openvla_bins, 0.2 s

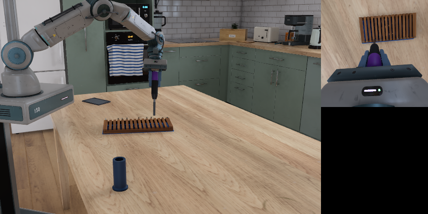R -28 -109 1651, -2 99 -11, -99 -3 -12, 31. Base. Camera 513, 0 -96 -27

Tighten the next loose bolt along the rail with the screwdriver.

138 129 124 137 127 149 50 128 128 128
